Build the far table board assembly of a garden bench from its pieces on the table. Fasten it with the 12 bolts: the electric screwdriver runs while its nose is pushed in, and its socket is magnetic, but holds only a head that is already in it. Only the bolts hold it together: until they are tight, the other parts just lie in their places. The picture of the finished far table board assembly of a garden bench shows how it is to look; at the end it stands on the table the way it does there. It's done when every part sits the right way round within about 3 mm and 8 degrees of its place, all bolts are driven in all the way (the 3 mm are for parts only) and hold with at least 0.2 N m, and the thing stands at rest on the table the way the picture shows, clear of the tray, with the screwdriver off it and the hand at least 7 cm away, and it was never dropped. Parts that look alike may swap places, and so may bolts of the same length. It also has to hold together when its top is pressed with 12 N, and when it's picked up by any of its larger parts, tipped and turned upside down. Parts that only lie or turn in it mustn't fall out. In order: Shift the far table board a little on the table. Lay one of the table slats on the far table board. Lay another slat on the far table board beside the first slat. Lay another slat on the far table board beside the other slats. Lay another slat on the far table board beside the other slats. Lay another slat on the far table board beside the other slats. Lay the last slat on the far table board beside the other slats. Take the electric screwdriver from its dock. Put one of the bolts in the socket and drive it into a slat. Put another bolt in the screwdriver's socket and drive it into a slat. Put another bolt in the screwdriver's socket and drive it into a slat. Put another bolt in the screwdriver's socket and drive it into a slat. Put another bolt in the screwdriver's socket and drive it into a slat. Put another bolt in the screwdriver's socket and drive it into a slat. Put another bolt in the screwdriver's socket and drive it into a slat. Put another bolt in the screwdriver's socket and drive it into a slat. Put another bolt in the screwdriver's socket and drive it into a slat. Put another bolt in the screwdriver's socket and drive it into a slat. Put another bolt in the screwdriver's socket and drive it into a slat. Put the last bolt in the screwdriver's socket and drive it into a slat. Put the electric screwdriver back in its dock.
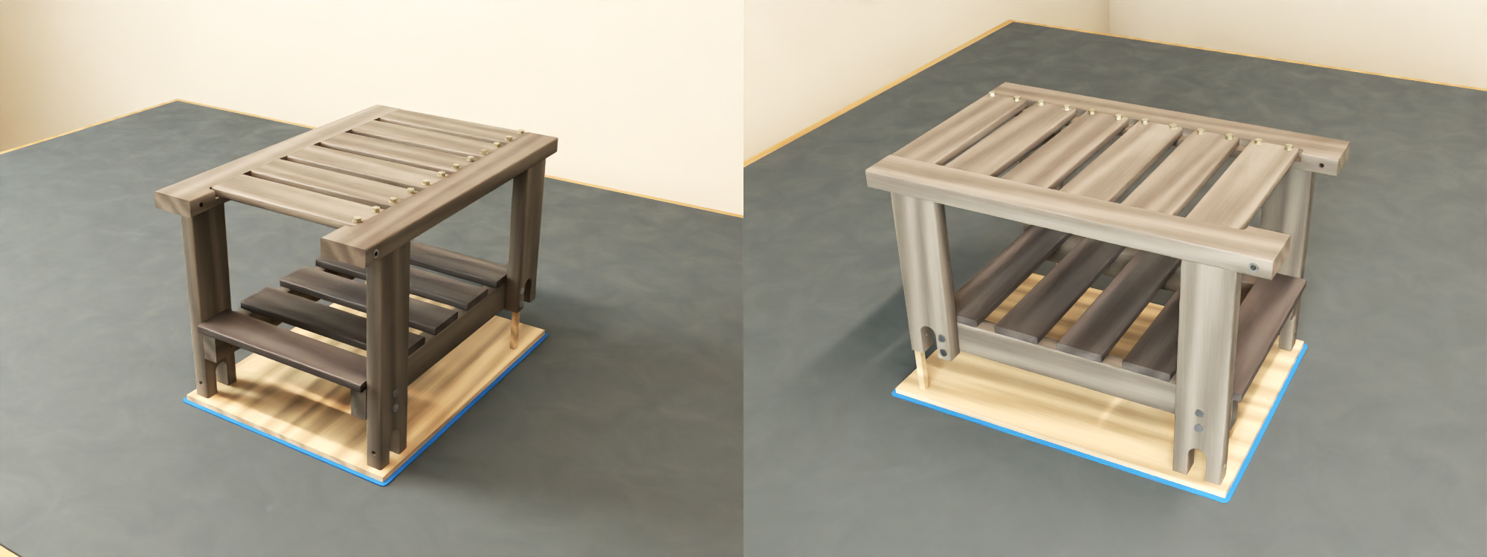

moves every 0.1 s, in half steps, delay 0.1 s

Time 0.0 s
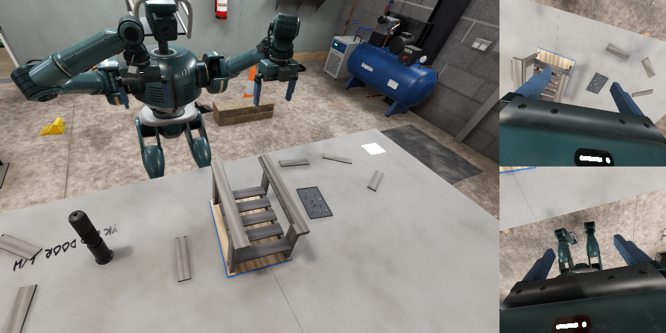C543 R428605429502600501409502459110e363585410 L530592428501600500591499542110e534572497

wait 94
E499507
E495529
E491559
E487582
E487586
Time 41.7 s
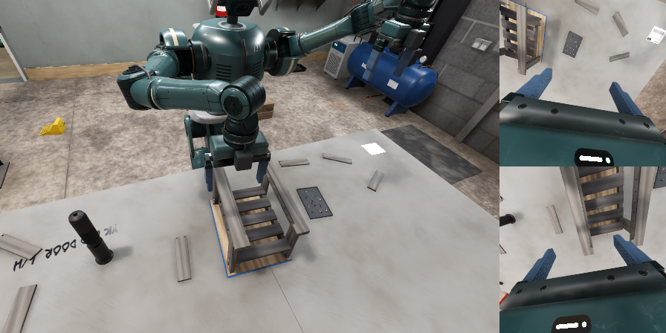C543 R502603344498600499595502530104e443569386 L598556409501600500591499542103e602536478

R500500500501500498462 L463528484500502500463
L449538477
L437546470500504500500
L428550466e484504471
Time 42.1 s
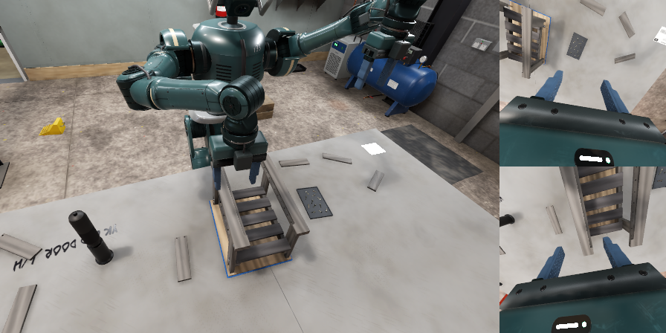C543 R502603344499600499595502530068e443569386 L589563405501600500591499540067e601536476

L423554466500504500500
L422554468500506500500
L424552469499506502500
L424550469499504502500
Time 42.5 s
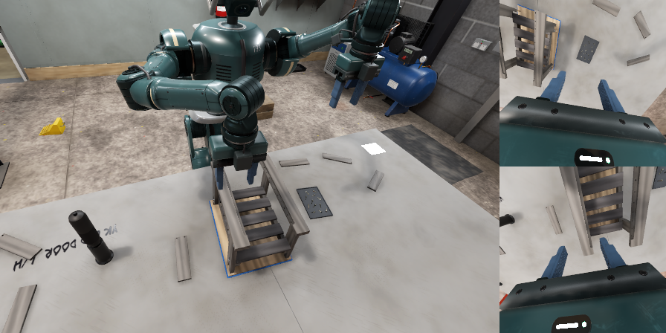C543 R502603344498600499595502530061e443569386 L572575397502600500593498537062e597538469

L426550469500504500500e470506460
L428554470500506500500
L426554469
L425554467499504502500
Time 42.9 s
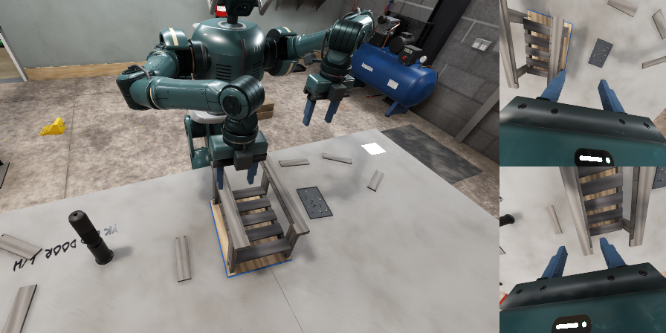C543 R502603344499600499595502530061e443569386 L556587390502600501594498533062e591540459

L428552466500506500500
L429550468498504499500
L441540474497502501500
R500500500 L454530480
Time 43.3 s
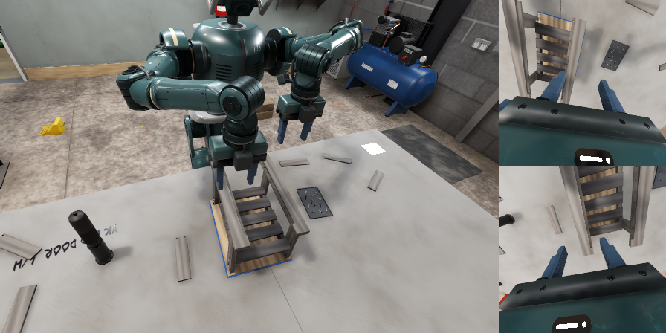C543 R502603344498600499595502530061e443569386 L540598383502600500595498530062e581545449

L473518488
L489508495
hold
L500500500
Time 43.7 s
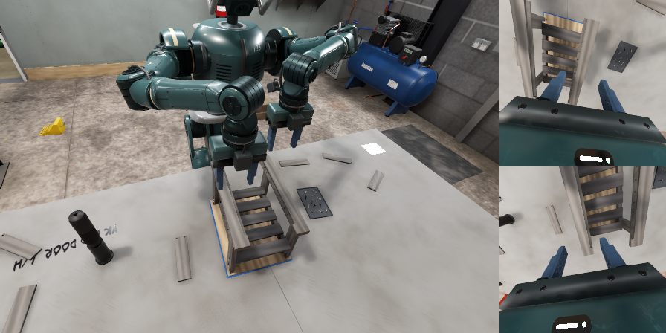C543 R502603344498600499595502530061e443569386 L535601381501600500595499530062e577548445

hold
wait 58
R500504500500500500496 L498504499500500500496
R500514500 L497512501
R500526500 L499526502
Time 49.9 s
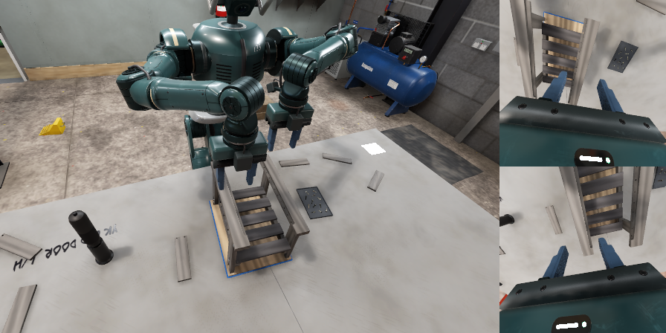C543 R502604344499600499595502530057e443569386 L534602381501600499595499530058e577548445

R498544499 L499544502
R497558501 L497560501
R497568501 L497568501501502498500
R497570501 L499572502
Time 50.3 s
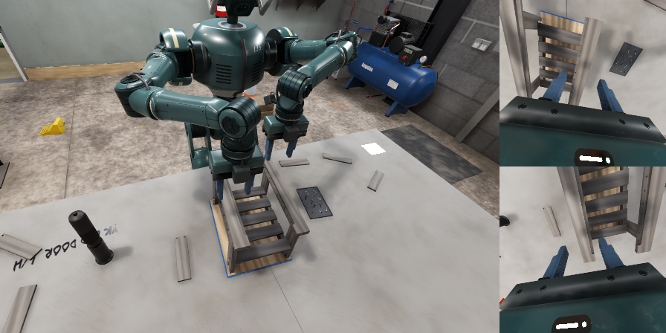C543 R502614344498600499595502530057e441574385 L534613381501600500595499530058e578552444

R497572501 L499570502
R500568500 L500566500
R501556498 L499558497
R501544498 L498548499
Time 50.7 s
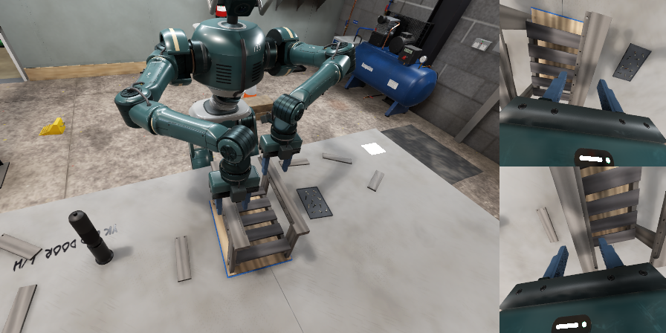C543 R501630344498600500595502530057e439581385 L534628381502600500596498529058e579559442

R502530501 L500532500
R502516501497500501500 L500518500
hold
R500502500500500500500
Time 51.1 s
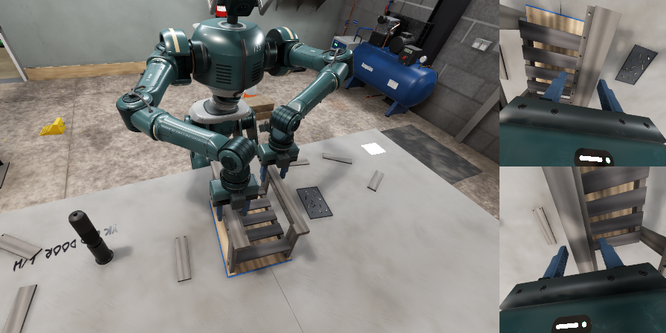C543 R502635344498600498595502530057e439585385 L534634381502600500596498529058e578563441

R500500500500500500460 L500500500500500500460
R500500500500500500460 L500500500500500500460
R500500500500500500460 L502500501500500500460
R500500500500500500460 L502500501500500500460
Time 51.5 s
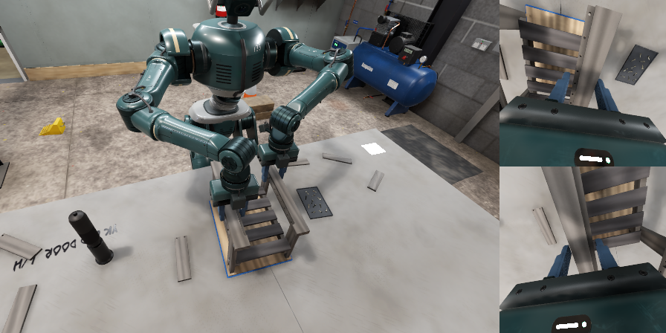C543 R502635344498600499595502530042e439585385 L534634381502600500596498529042e578563441

R500500500500500500490 L496500498499500502462
R500500500500500500490
R500500500500500500490
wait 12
L496498500
R500496500 L496494500
R500490500 L496488500
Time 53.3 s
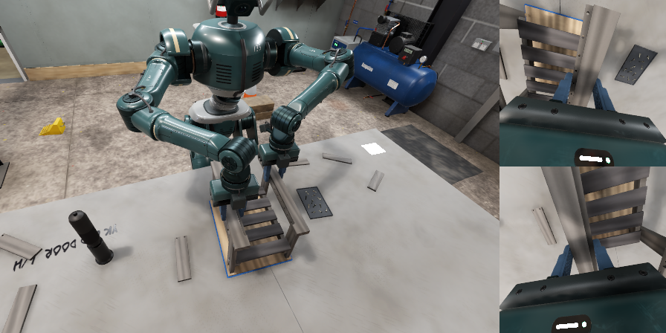C543 R502635344498600499595502530038e439585385 L534634381502600500595498530038e579563441

R501486498 L496482500
R501482498 L496478500
R500482500 L498480499
R499484502 L497484501e497486503
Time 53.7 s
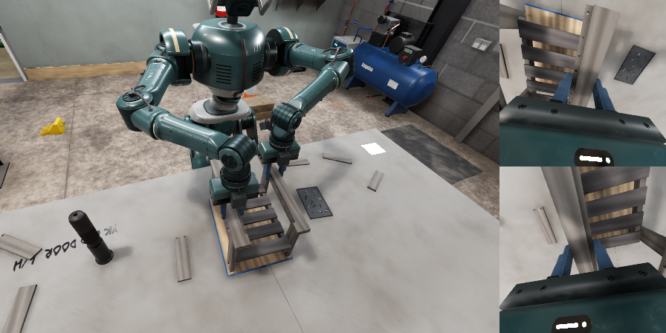C543 R502633344498600499595502530038e439584385 L534632381502600500595498530038e579562441

R498490505 L495488507
R494494515 L492494514
R489496524 L489496524
R487498534 L485496533
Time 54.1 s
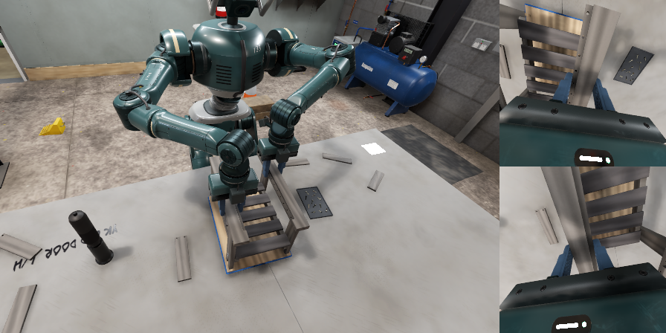C543 R500632346498600499595502530038e437584385 L533630383502600500595499530038e579560442

R483498543 L482494540
R481498544 L480496541
R483500538 L482496536
R487500529e477496503 L487496529
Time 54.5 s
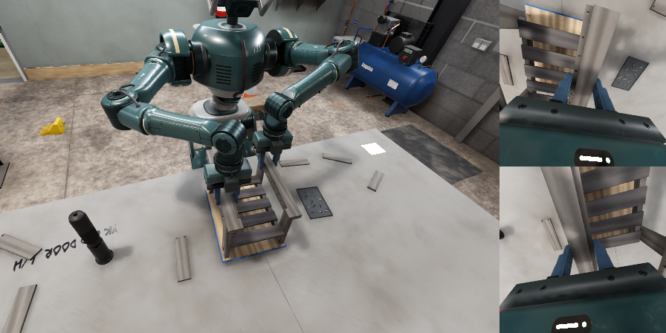C543 R497632355498600498595502530038e430584386 L529630392502600500595499530038e581558444

R492498518 L491496520e503492503
R496498509500500500500 L495498511
R498502504 L498500505
R499510502 L498508504
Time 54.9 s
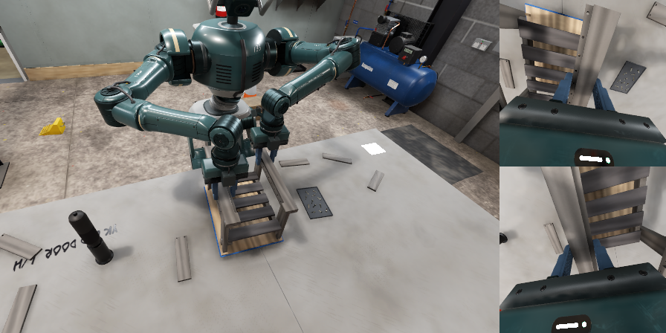C543 R495632358498600499595502530038e426583387 L527630396502600500595499530038e582556445

R498508499 L498508499
R500508500 L500510500
R500508500 L500508500
R502506501 L502506501
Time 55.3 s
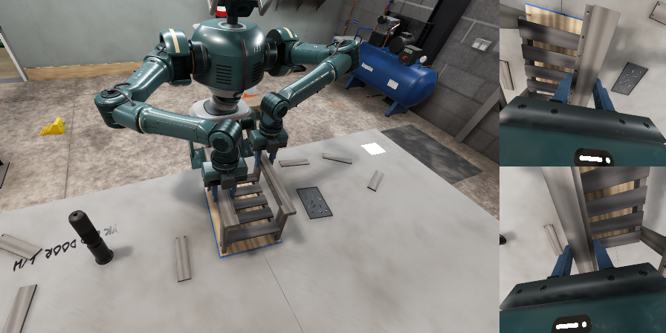C543 R495635358498600499595502530038e426584387 L527633396501600500595499530038e582558444

R500504500 L500504500
R500504500 L500504500
hold
R501506498500500500522 L500504500502502501522
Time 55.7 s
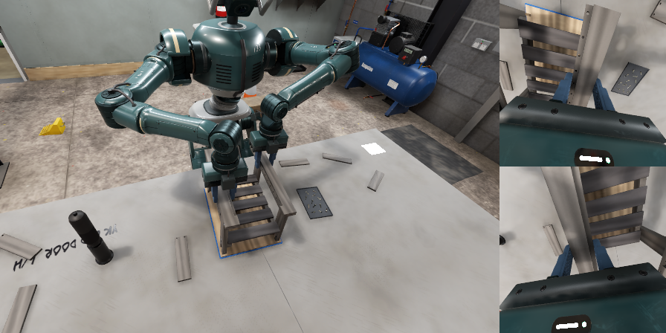C543 R495635359498600498595502530038e426585387 L527634396501600499595499530038e582558444

hold
hold
hold
hold
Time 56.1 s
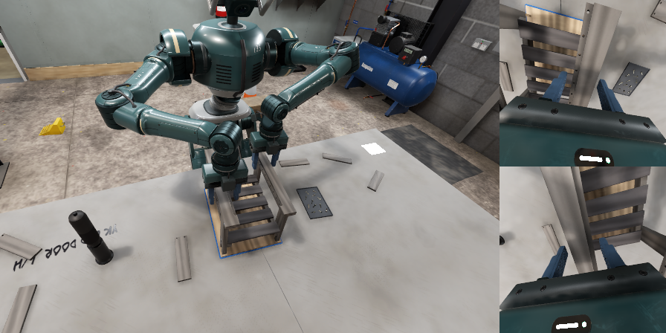C543 R495636358498600498595502530060e426585387 L527634396501600500596499529060e582559444

hold
R500498500 L500498500
R500492500 L500492500
R500482500 L500482500
R501472498 L501472498
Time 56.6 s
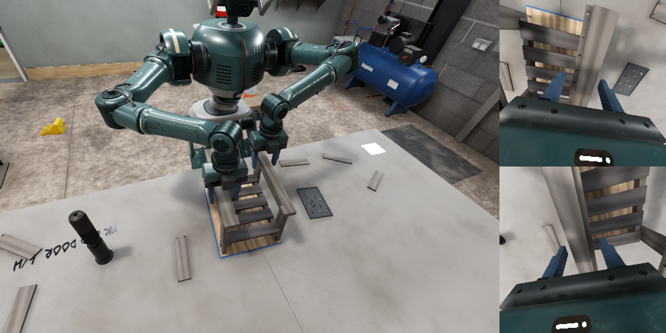C543 R495635358498600499595502530060e426585387 L527633396501600500596499529060e582559444

R501470498 L501470498
R500476500 L500478500
R499486502 L500488500
L500494500
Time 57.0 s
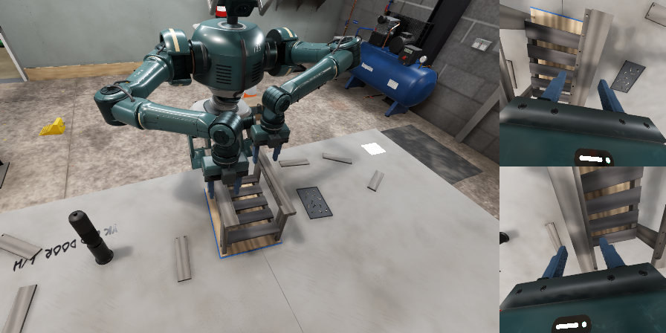C543 R495629358498600498595502530060e426582387 L527628396501600500596499529060e582556445

hold
hold
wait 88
L500494500
L500484500
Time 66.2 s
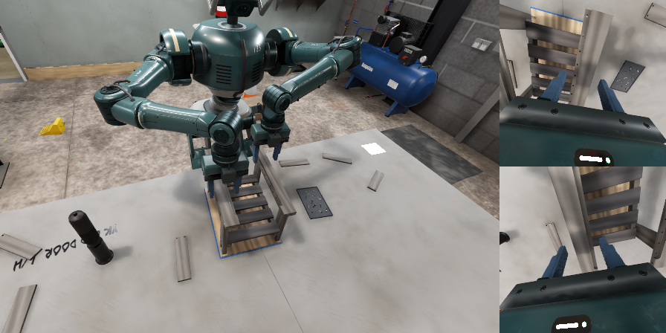C543 R495629358498600499595502530060e426582387 L527627396501600500596499529060e582556445

L506470507500498500500
L514462517500496500503
L533472539500486500500e533470534
L552490560500472500496
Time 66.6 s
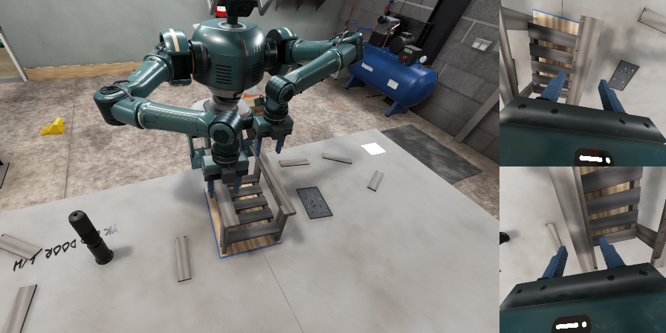C543 R495629358498600499595502530060e426582387 L530621398501600500595499532063e584553447

L561510575500460500500
L562522578502452501500
L559526574502448501500
L556528571501448498500e548494560
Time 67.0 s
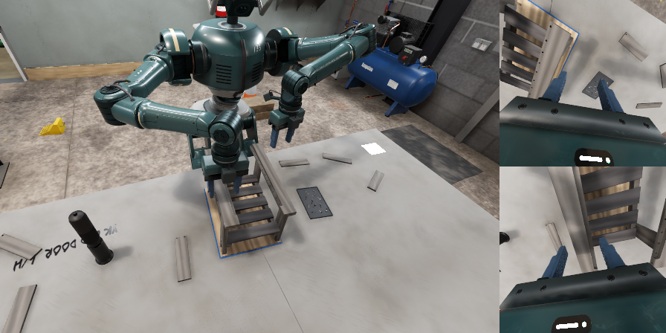C543 R495629358498600499595502530060e426582387 L543623415500600500580500560059e597549460

L559534570501446498500
L558540567502448501500
L557548565502448501500
L558550563501446498500
